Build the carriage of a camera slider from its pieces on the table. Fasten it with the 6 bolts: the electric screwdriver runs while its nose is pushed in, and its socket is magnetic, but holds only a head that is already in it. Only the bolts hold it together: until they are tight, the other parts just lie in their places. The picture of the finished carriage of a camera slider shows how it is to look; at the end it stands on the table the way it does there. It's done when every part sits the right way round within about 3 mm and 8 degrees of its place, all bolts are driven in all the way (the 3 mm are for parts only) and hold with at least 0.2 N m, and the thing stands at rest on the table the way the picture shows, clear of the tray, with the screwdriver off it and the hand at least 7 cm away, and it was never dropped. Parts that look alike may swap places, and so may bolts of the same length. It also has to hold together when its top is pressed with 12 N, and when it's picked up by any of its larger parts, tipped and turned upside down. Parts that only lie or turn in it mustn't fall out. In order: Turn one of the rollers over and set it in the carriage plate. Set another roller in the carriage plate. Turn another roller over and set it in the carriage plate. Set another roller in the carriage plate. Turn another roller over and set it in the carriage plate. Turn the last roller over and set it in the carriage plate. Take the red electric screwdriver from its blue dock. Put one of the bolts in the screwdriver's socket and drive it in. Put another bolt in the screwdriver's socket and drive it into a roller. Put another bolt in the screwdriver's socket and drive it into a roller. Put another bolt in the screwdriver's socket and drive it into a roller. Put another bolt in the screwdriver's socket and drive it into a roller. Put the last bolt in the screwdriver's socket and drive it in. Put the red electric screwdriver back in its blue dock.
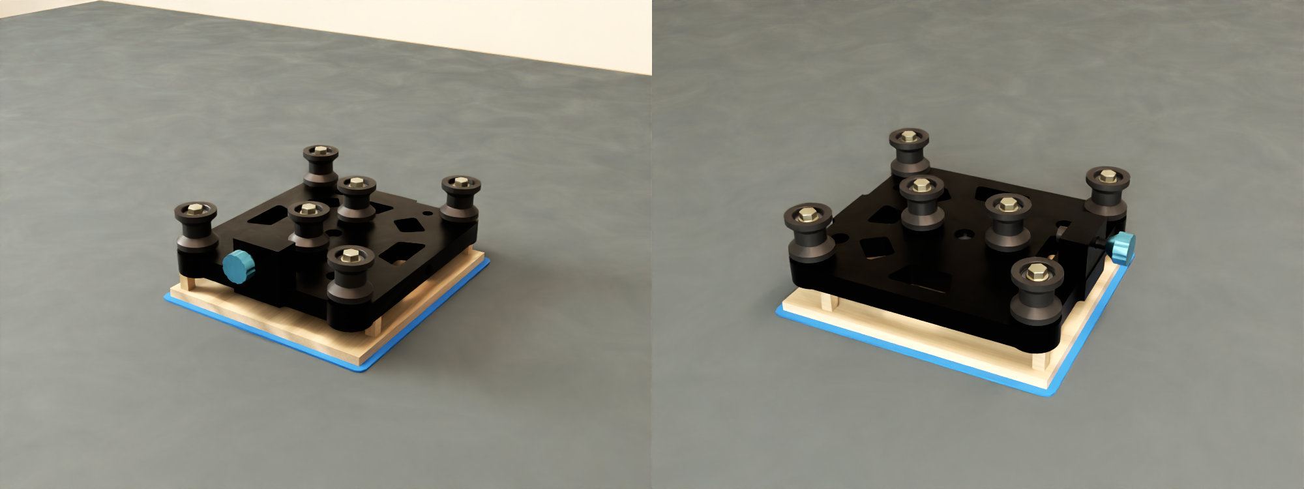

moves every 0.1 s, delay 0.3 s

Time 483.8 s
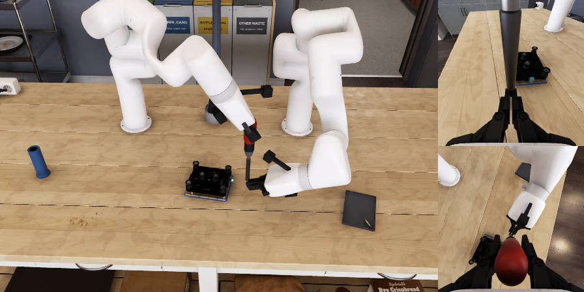C539 R520665463548587515530500405034e422607535 L522714461415542531534500594003e568614519

R500499500500482500500 L499501499501516500500
R499499500500483500500 L499500499500516500500
R499500500501489500500 L499500500500511500500
R500501499500495499500
R500501499
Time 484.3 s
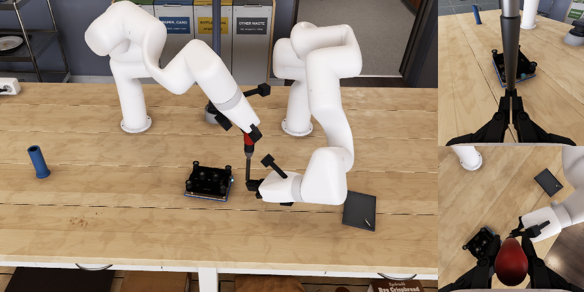C539 R520665463540587530559500419034e425615525 L522713460428542555561499580003e567623510

hold
hold
L500499500
hold
hold
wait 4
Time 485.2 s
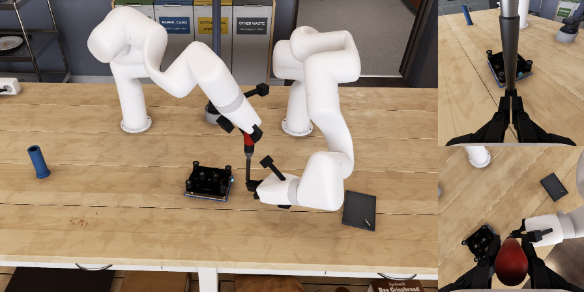C539 R520665463539586532563500422034e426616524 L522714460430542558563499578003e567624509

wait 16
L500500500500500500514
L500500500500500500508
hold
hold
hold
hold
R500499500
hold
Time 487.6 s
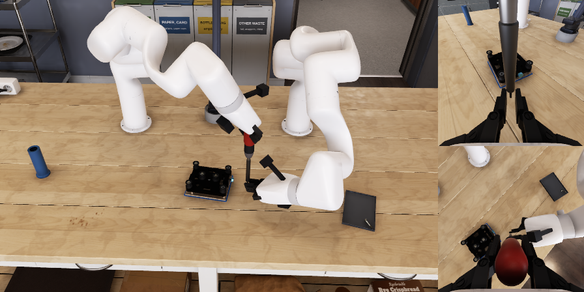C539 R520666463540586531563500422034e426616524 L522714460430542558563499577014e567624509

R499499500500504501500 L504501497
R497499501500511502500 L511502491
R495498502499519502500 L522502489503497496495
R493499502499528501500e485473532 L532500492508492489500
R492499502499534500500 L536499498514487481500
R490500502499538499500 L534498504518482474504e497485512
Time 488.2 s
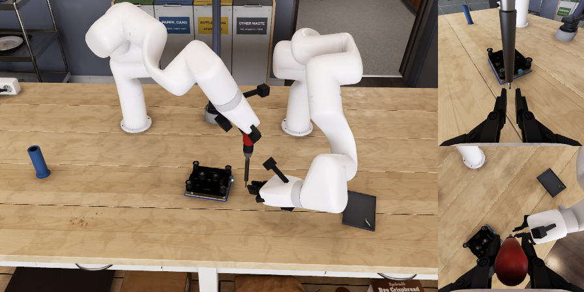C539 R519666463542587525550501413034e424611529 L527714457430543557562496578014e569626507

R485499505499532498500 L530497508520478471500
R475500508500518499500 L527496510520476471500
R470501509500507500500 L525498511521474471500
R472502511 L521497511520473471500
R480505510 L521497511519471472500
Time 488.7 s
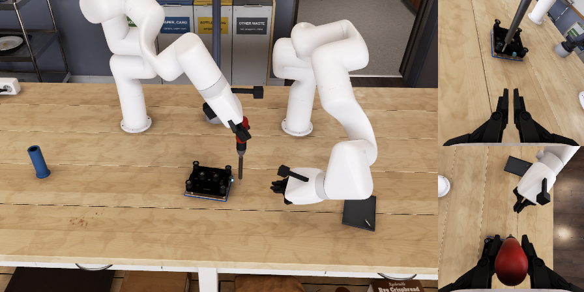C539 R512666466550587498497500400034e419599551 L545713459434557549519449584008e568618514

R486510505 L521497510518470473500e494483523
R493511502 L520498509518469475500
R498509501 L519497508517467476500
R500505500 L521498507516466477500
L520498505515465477500
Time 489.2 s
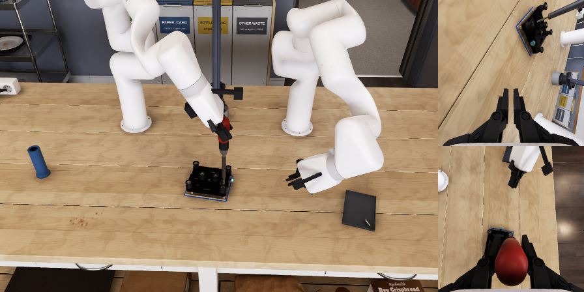C539 R502670469550587498496500400034e419597560 L556712465442572538448431550008e566608526

L520500503515464478500
L520499501514463479500
L519499500512462481500
L519500499511461482500e502493517
L520501497511460483500
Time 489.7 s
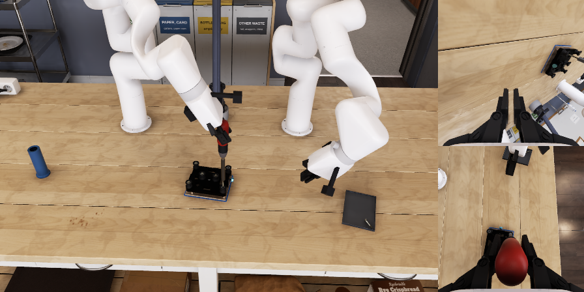C539 R502671469550587498496500400034e419597560 L568711468453585526412456483008e567602537

L519501496509460484500
L519501494508459485500
L518501492507458487500
L518502491506457488500
L519503491504457489500
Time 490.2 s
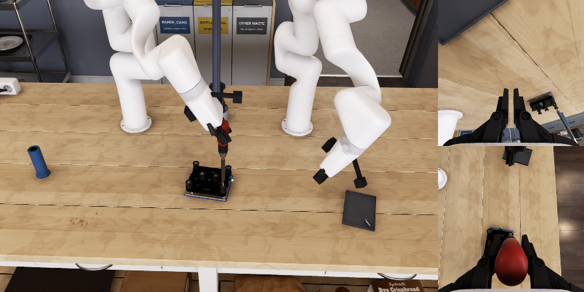C539 R502671469550587498496500400034e419597560 L578711466466593512443489419008e570599545

L517503489503457491500e497499503
L518502487502456492500
L516503487501457493500
L517504486500456494500e484504495
L517504485498456495500
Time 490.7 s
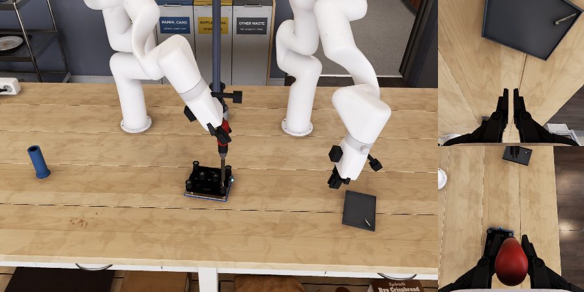C539 R502671469550587498496500400034e419597560 L587712460480598498519501402008e569598547

L518503484497456496500
L518504484495456498500
L519505483494456499500
L519506483493458501500
L520507482492458502500
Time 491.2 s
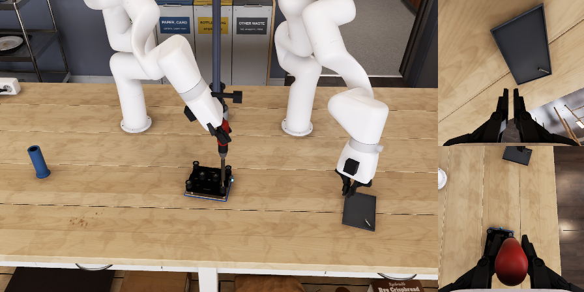C539 R502671469550587498496500400034e419597560 L597714452496599484586495449008e559602542

L521510482491461502500
L519513483491466502500
L517515486493474502500
L511518490495482502500
L505518495496490501500
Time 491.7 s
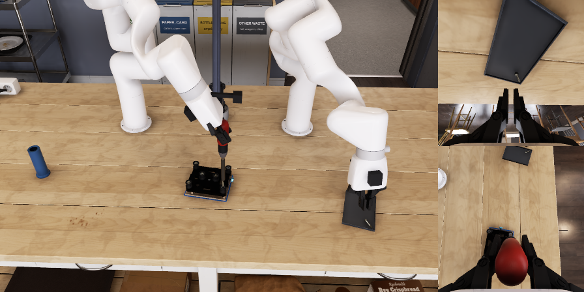C539 R502671469550587497496500400034e419597560 L608719442510595472598496521008e549610531

L502515499e497509491
L501508500
L499504500500500500500
hold
hold
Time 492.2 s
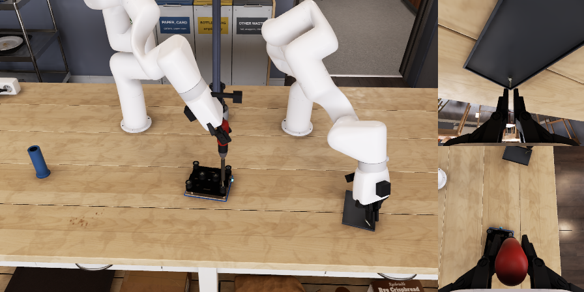C539 R502671469550587498496500400034e419597560 L611727439513594469592500538008e548616524

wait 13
R500501500
R500502500
R500503500
R500501500
R500501500
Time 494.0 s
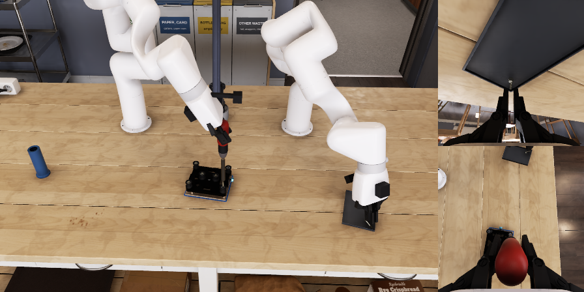C539 R502672469550587498496500400034e419597560 L611727439513594469592500539008e548616524

R500501500
R500503500
R499504500
R499505500
R500504499
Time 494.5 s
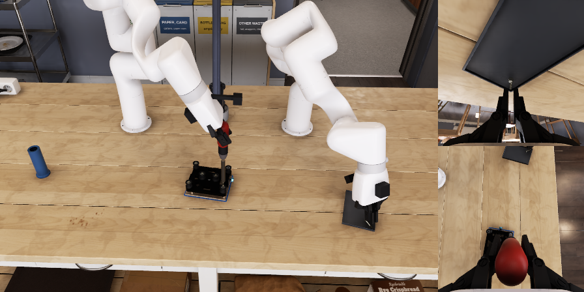C539 R502673469550587498496500400034e419597559 L611727439513594469592500539008e548616524

R499504500
R499504501
R499503501
R499503500
R500501500
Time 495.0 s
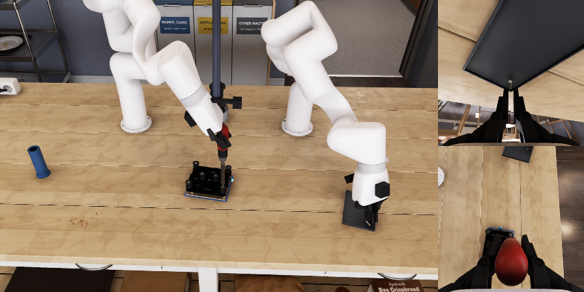C539 R502676469550587498496500400034e419597558 L611727439513594469592500539008e548616524

hold
hold
hold
hold
hold
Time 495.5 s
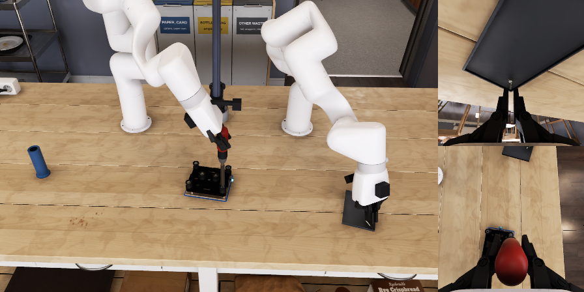C539 R502677469550587498496500400034e419597558 L611727439513594469592500539008e548616524

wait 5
R500500500
R500501500
R499502500
R500502500
hold
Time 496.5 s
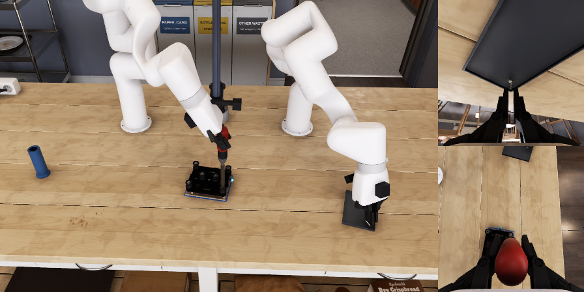C539 R502677469550587497496500400034e419597558 L611727439513594469592500539008e548616524

hold
R500500499
hold
hold
hold
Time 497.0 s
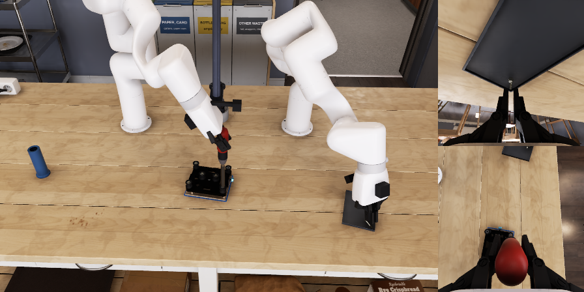C539 R502678469550587497496500400034e419597558 L611727439513594469592500539008e548616524

R499500501
hold
hold
hold
hold
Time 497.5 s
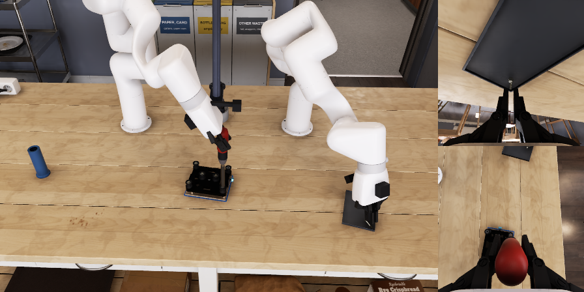C539 R502678469550586497496500400034e419597558 L611727439513594469592500539008e548616524

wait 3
R500503501
R500505501
R500506501
R499506501
R499506501
R499506501
R499506501
hold
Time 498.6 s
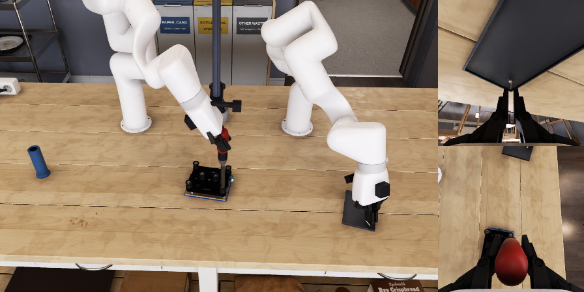C539 R502679469550586497496499400034e419597558 L611727439513594469592500539008e548616524

R499507501
hold
hold
hold
hold
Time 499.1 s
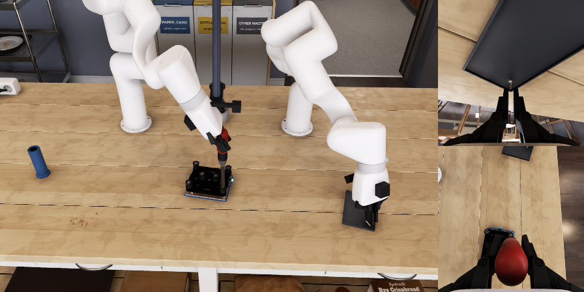C539 R502679469550586497496500400034e419597558 L611727439513594469592500539008e548616524

hold
hold
R500506501
R500507501
hold
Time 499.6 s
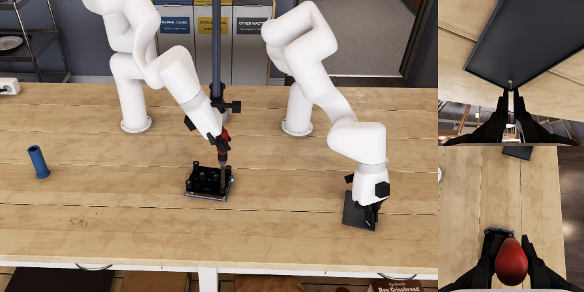C539 R502679469550586497496500400034e419597558 L611727439513594469592500539008e548616524

R499506502
hold
R499507501
hold
hold
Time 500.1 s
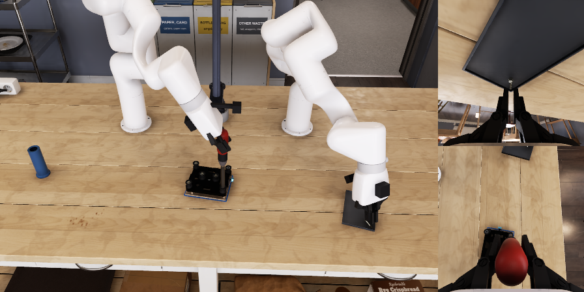C539 R502680470550586497496499400034e419597558 L611727439513594469592500539008e548616524

L500501499499501500500
L500503498497501499500
R499507502 L500504498495501498500
L500506499494501498500
L501505499495500498500
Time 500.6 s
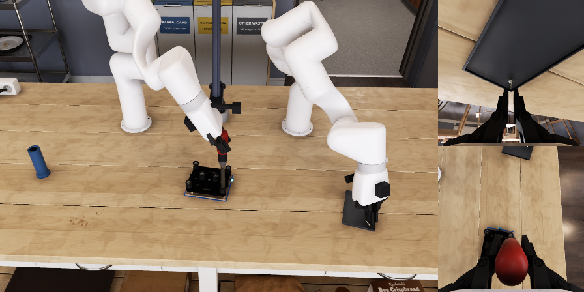C539 R502680469550586497496500400034e418597557 L611727439513594467592500538008e548616524

L500505500
R500507501 L499505499499500499500
L501505500
L500504500
L501503500
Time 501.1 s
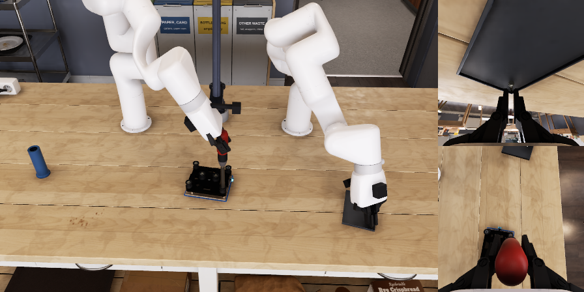C539 R502680469550586497496499400034e419597557 L611730438516590460593500537008e550617522

R499507502 L500500500
hold
hold
hold
hold
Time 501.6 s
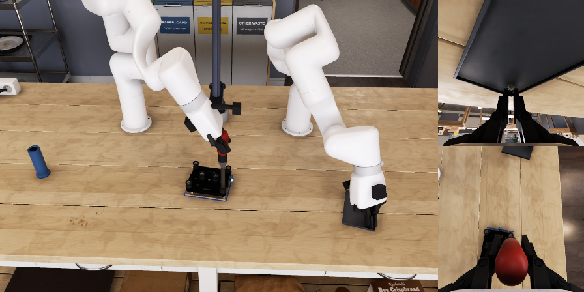C539 R502681469550586497496499400034e419597557 L611731438516590460593500537008e550617522

R499506501
hold
L500500500501500501500
R499507501 L500500500506500503500
L500501501509500503500
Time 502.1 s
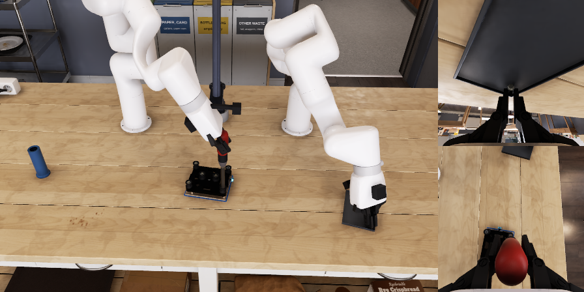C539 R502681469550586497496499400034e419597557 L611731438516590460593500537008e550617522

L500501501506500502500
hold
hold
L500500500500500500495
hold
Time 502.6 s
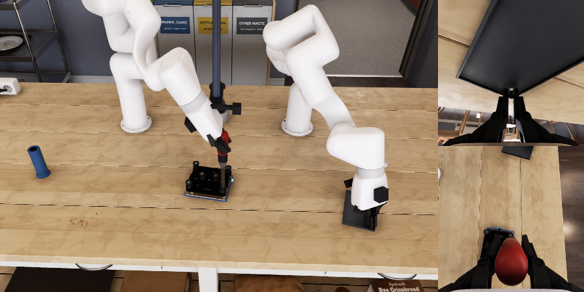C539 R502681469550586498496500400034e418597557 L611731439513594469593500538008e549618521

L500500500500500500492
hold
hold
hold
hold
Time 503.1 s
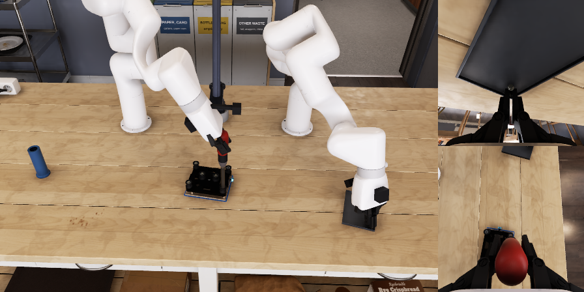C539 R502681469550586498496500400034e418597557 L611731439513594469593500538003e549618521

hold
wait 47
R499503502 L500494500
R499495502 L500484501
R500485501 L495475502501505499500
R503473499 L484471505503515499500
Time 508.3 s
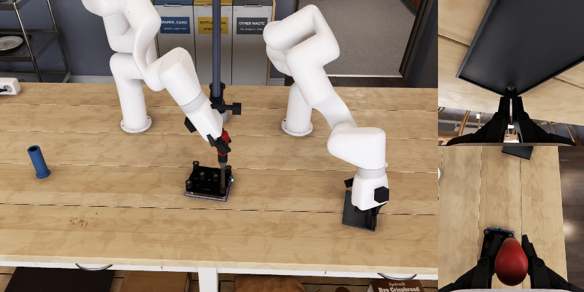C539 R502681469550586497496500400034e419597557 L611731439513594469593500538003e549617522

R511463495 L474474507504525499500
R520467491 L471483509505535499500
R527477490 L469492510505542499500
R529483490 L471495508503544499500
R526489490 L473497508501545500500
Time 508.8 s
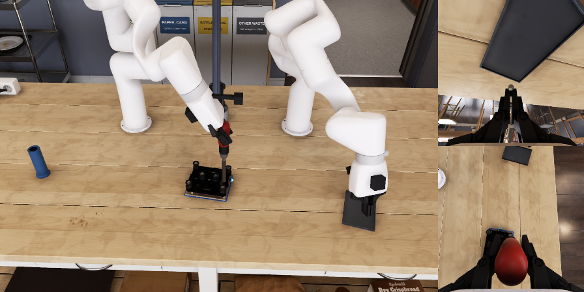C539 R505669468550587497495500400034e419597557 L603718441506595470599497510003e553607534

R521492491 L475498509500545501500
R516493492 L475499508497546502500
R511495495 L475499507495546502500
R507498497 L477499507493545502500
L479499506491544503500
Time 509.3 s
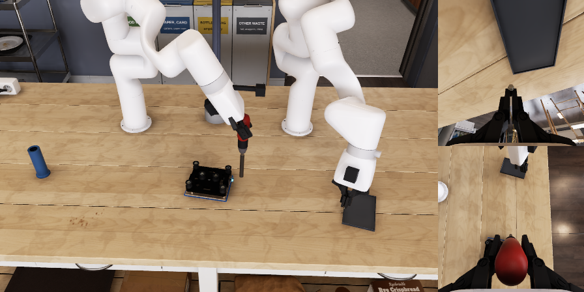C539 R518662463550587498496500400034e421601546 L588716446484596477574496433003e564601540

L479500507490544505500e503501495
L479500506488543505500
L479500506486542506500
L479500507484542507500
L480499506482541507500
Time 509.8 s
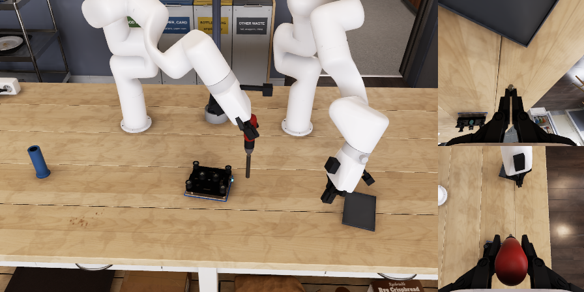C539 R521662462550587498496500400034e421602544 L576716450462591485500484401003e568601539

L480499506480540508500
L480499506478540509500
L480500507478538510500
L478499507476538511500
L478499507474537512500
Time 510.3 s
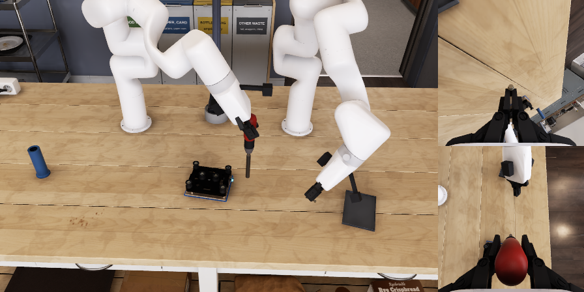C539 R521662462550587498496500400034e421602544 L565716453442581493438451439003e570602536

L478499507472535513500e498506488
L478499507471533513500
L476499507470532514500
L475499507469530515500
L473499507469528516500
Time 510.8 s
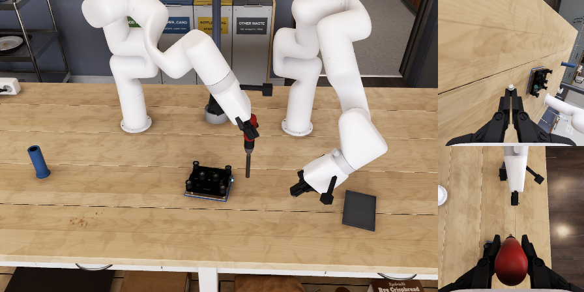C539 R521662462550587498496500400034e421602544 L553716457426567503435426517003e570605530

L472498506469526516500
L470498507470523515500
L469498507472519514500
L472498504479513511500
L473499503488508507500
